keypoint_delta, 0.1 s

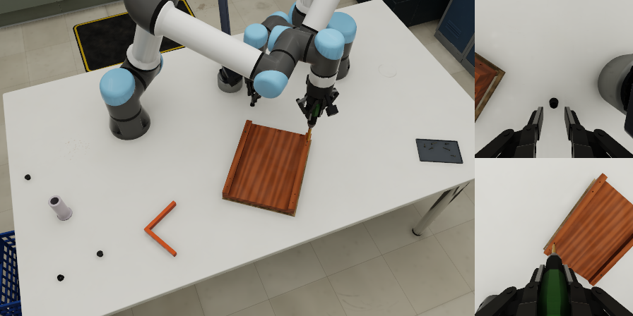R 239 999 831, 1 100 1, -94 1 -34, 28. L 56 1166 1056, -1 100 0, -35 0 94, 33. Camera 1228, 0 83 55, 100 0 0

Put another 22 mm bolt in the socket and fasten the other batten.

R499505500473500490526499509 L500500500
